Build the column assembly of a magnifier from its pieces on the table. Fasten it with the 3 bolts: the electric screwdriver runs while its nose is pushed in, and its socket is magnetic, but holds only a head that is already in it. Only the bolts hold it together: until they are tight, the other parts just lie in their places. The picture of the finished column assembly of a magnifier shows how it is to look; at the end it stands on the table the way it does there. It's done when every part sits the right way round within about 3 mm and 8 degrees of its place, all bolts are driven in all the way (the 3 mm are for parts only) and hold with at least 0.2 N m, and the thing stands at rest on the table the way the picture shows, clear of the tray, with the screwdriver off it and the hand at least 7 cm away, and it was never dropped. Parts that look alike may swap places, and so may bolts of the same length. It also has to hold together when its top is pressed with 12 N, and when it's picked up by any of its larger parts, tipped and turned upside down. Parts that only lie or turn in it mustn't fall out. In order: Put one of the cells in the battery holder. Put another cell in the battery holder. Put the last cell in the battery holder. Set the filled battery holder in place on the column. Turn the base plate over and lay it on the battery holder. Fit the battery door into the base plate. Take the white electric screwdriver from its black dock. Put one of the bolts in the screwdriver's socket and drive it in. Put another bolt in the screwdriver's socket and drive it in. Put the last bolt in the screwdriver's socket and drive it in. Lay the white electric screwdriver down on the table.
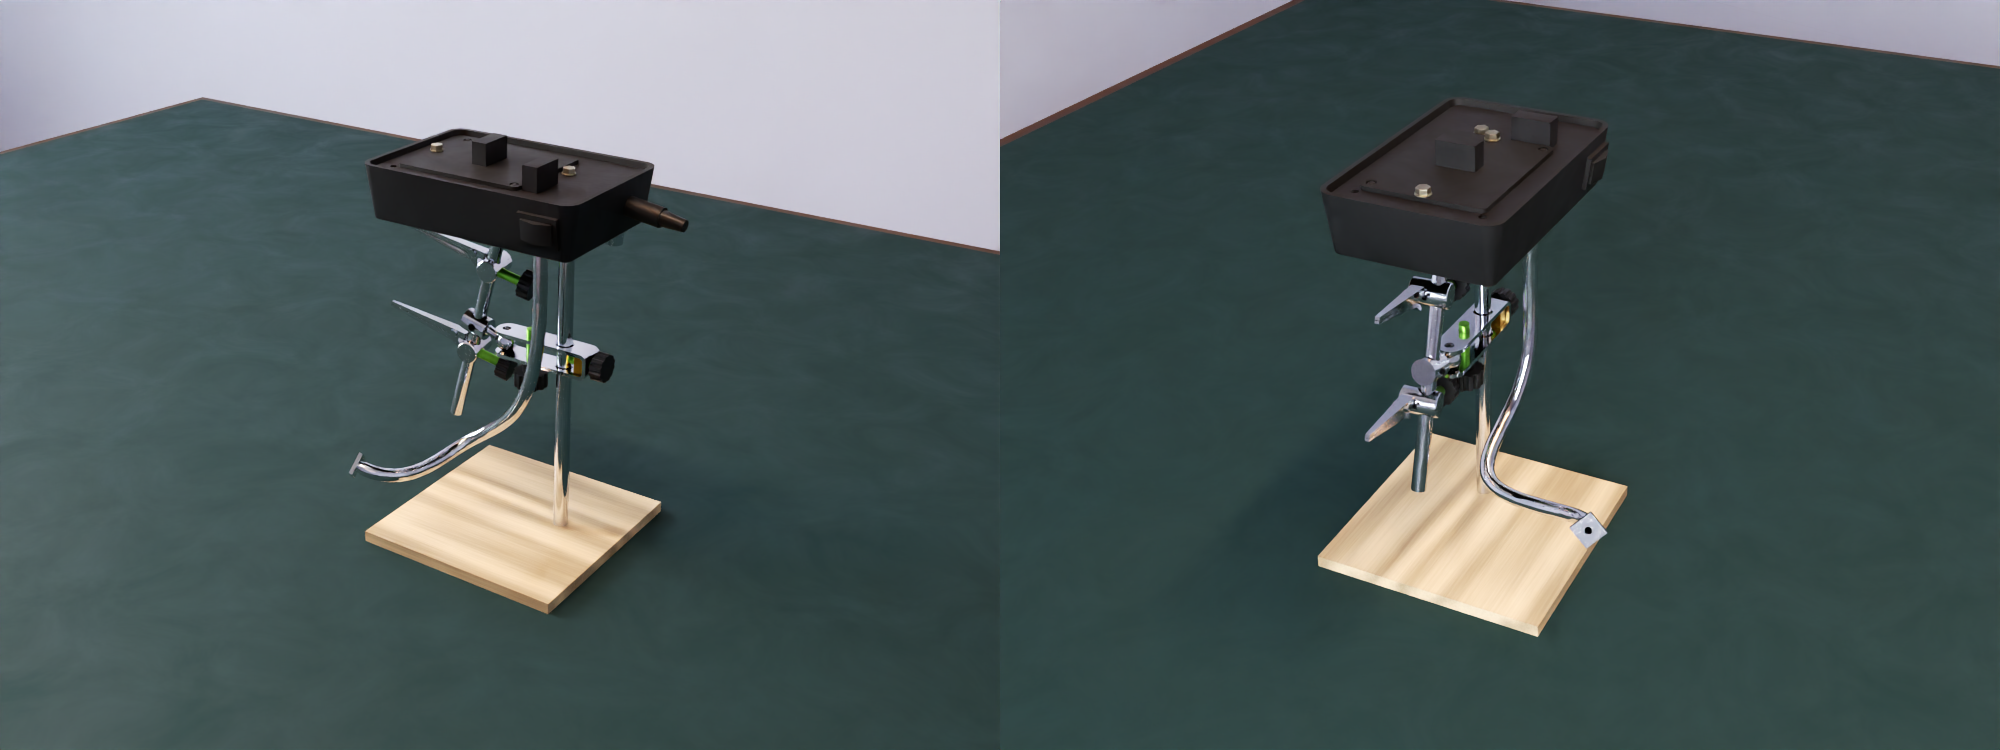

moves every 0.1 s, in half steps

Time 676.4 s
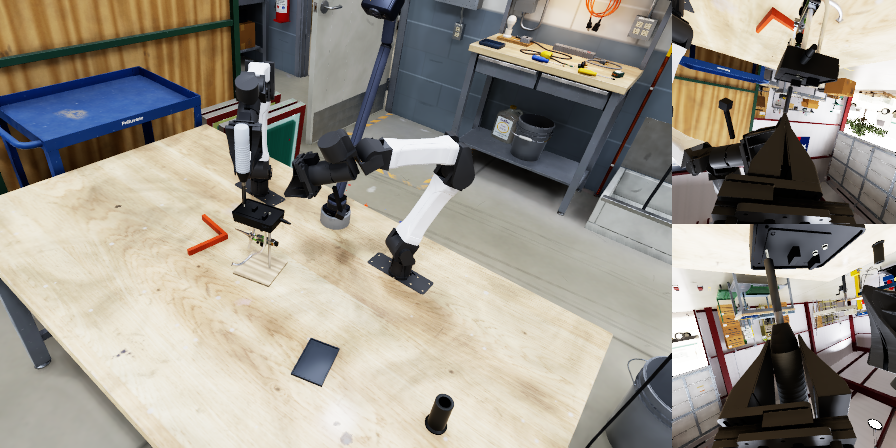C536 R457652503502539408600497501036 L483665500414541529471506404000

R505450485
hold
R501448484
R503448484
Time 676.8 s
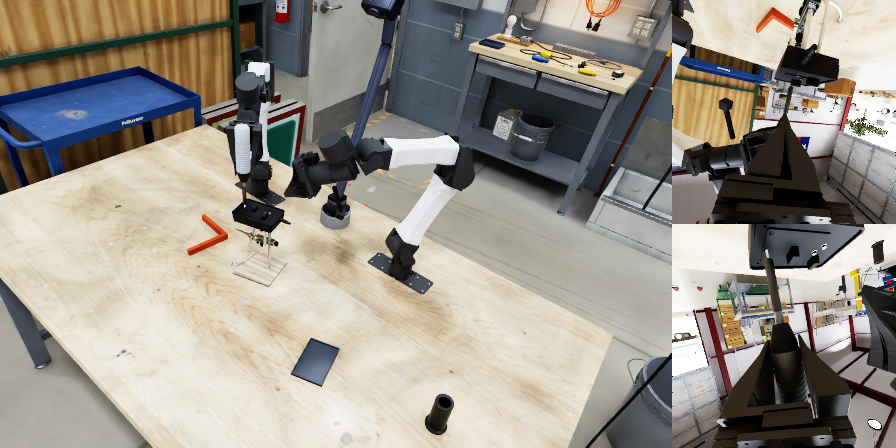C536 R457652502502539408600497501036 L483665500414541529471506404000

R505448483
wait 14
R500448486
R498438486478500500500
R497430485476500500500
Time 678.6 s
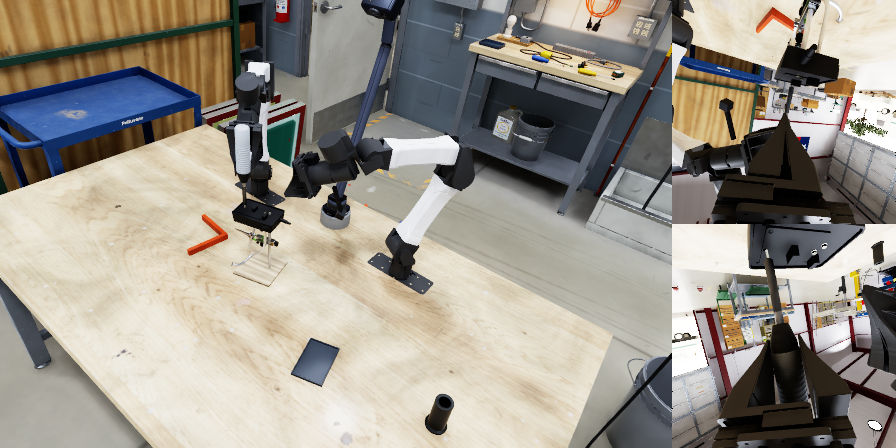C536 R456652502502540408600498501036 L483665500414541529471506404000

R494424487474500499500
R494420489472500499500
R501426484
R507434481
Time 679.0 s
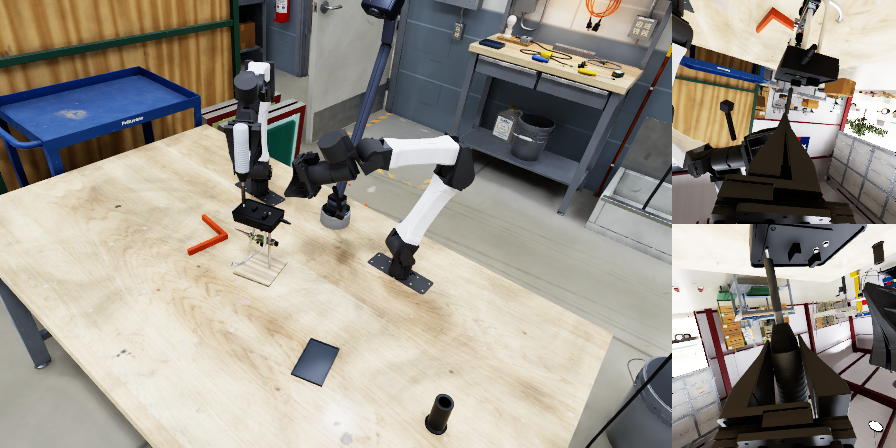C536 R456651502502540408600497501036 L483665500414541529471506404000

hold
R502432486
R502442488476498498500
R504452490478498498500
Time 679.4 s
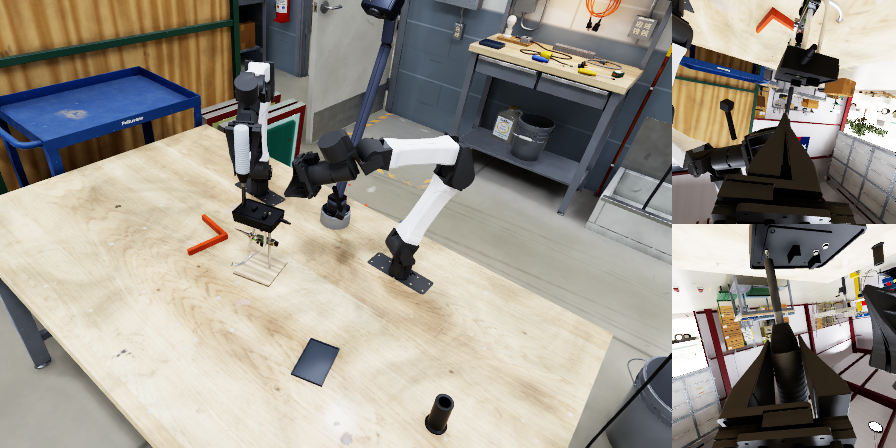C536 R456652502503540408600497501036 L483665500414541529471506404000

R504450489
hold
hold
hold
hold
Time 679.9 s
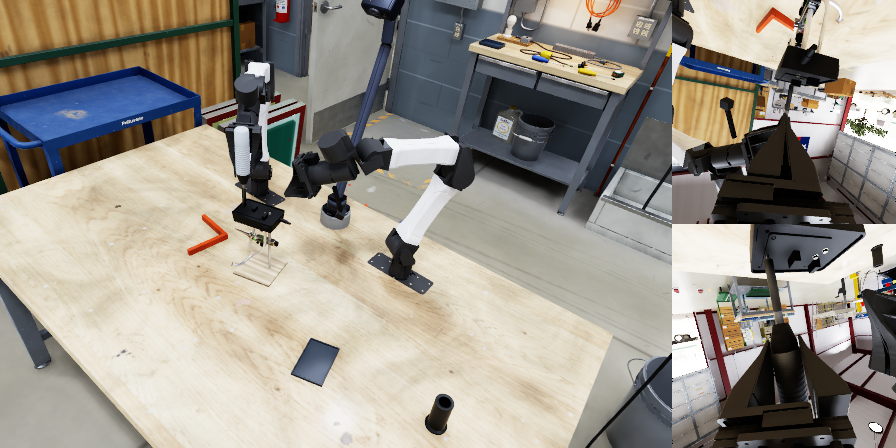C536 R456653502503540409600497502036 L483665500414541529471506404000

hold
hold
hold
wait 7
R499456492482500499500
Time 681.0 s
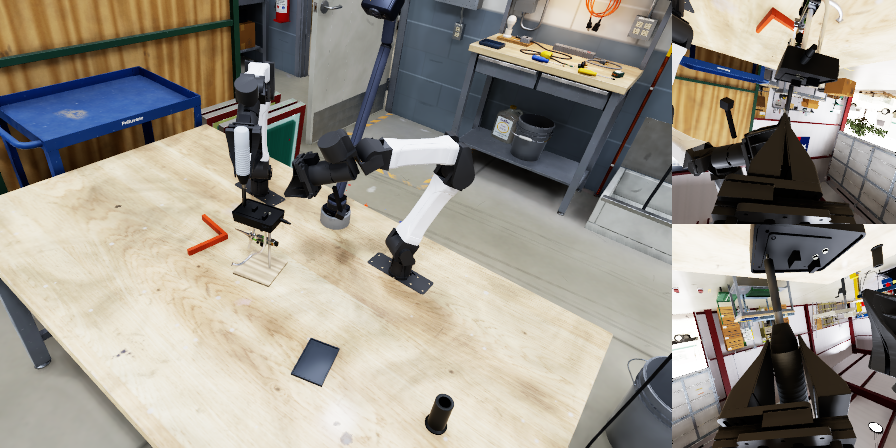C536 R456653502503540409600497502036 L483665500414541529471506404000

R497478495488500500500
R498502502496500501500
R500530510508500501500
R501558518520500501500
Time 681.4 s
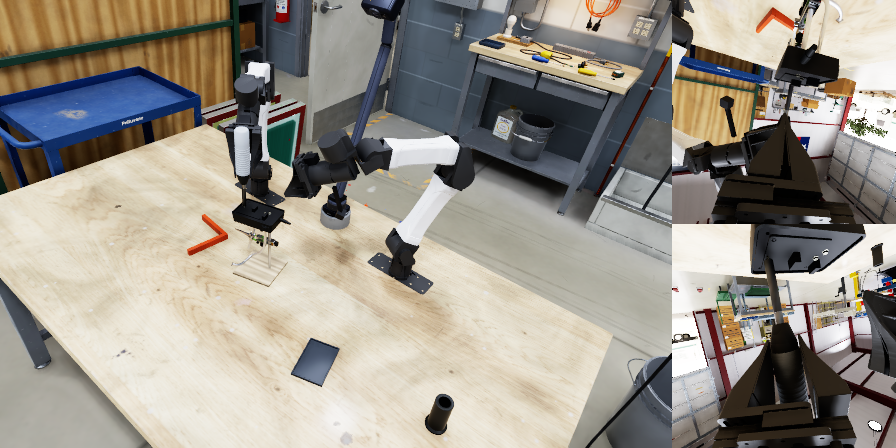C536 R457654502503540408600497502036 L483665500414541529471506404000

R497584528530500501500
R494592532534500502500
R498588534534500502500
hold
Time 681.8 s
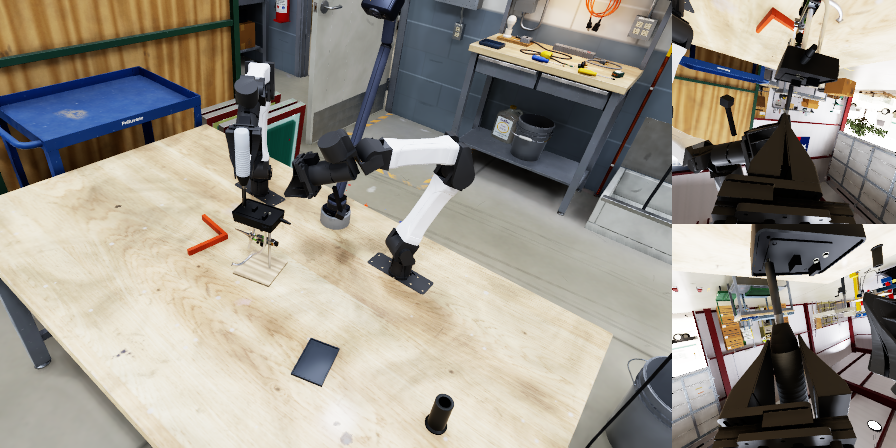C536 R456655503503540408600498502036 L483665500414541529471506404000

hold
R495594530
hold
hold
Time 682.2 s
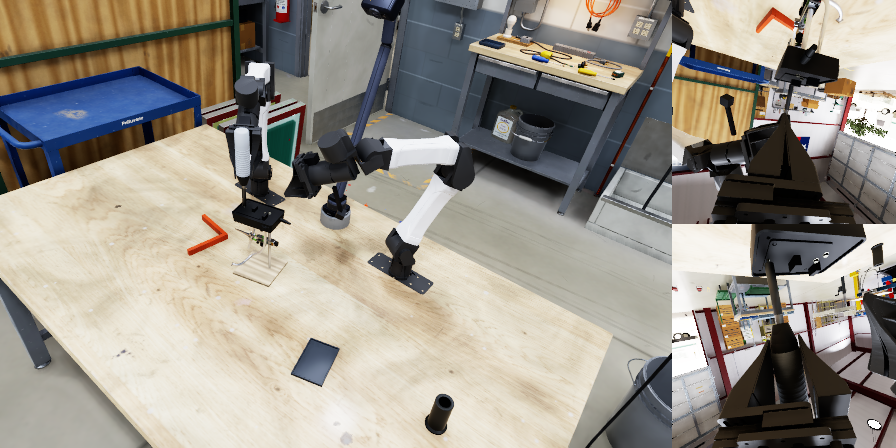C536 R456655503503540408600497502036 L483665500414541529471506404000

hold
hold
hold
hold
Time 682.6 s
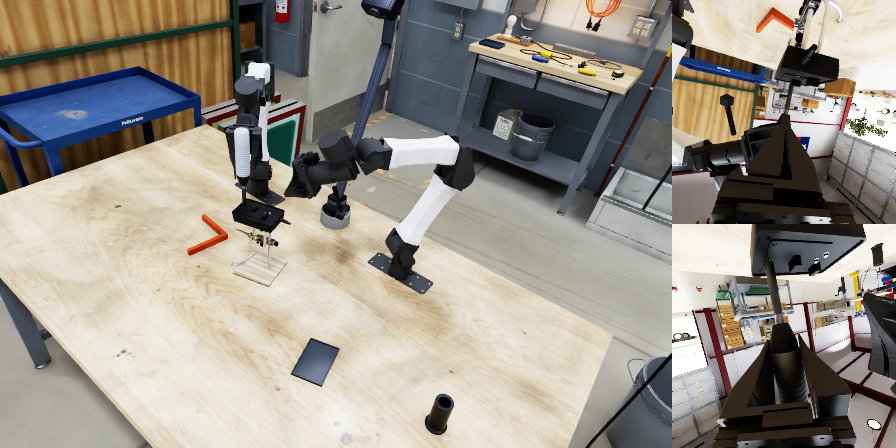C536 R456655503503540408600497502036 L483665500414541529471506404000

hold
hold
hold
R497592530
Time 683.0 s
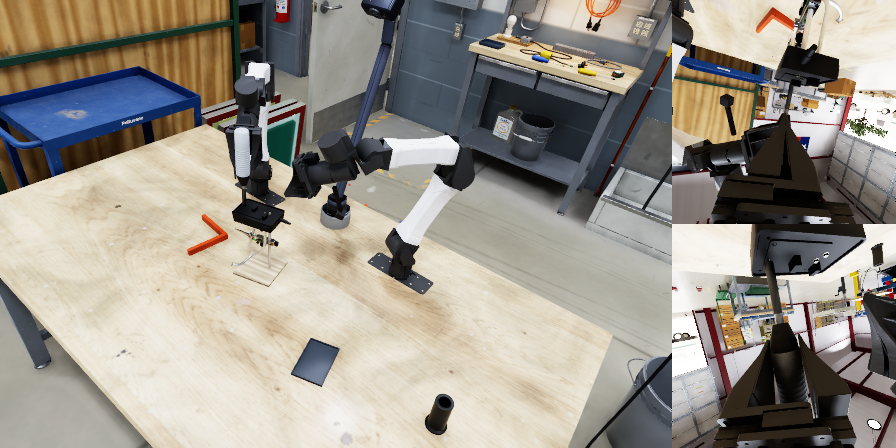C536 R456655503503540408600497502036 L483665500414541529471506404000

hold
hold
hold
hold
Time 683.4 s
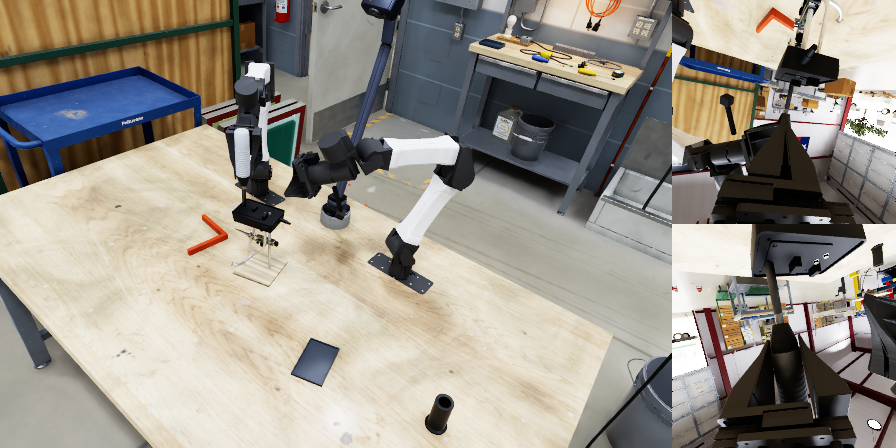C536 R456655503503540408600497502036 L483665500414541529471506404000

hold
R497592530
hold
hold
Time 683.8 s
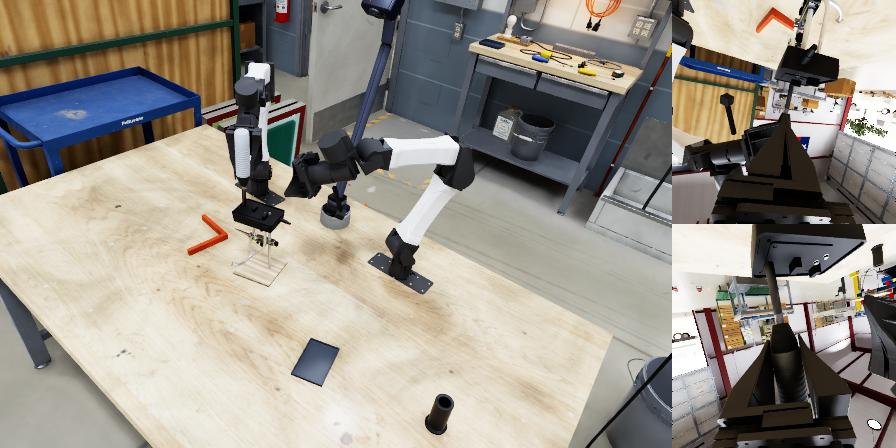C536 R456656503503540408600497502036 L483665500414541529471506404000

hold
hold
hold
hold
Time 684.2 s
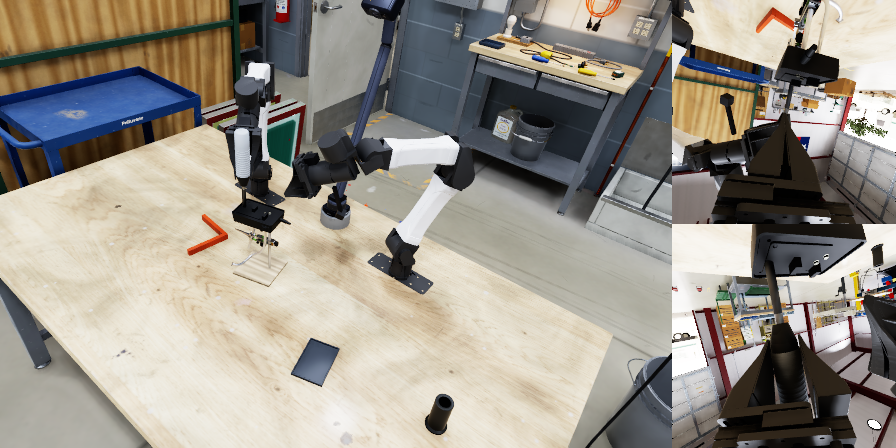C536 R456656503503540408600497502036 L483665500414541529471506404000

R499592530
hold
hold
hold
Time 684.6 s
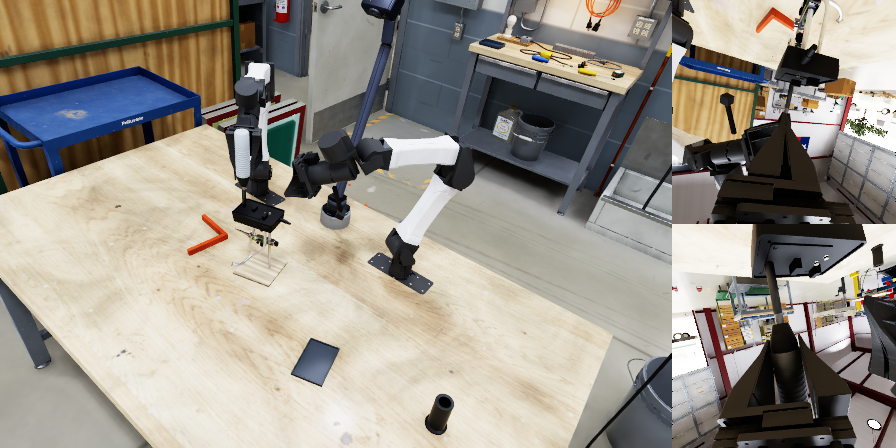C536 R456656503503540408600497502036 L483665500414541529471506404000

hold
hold
hold
hold
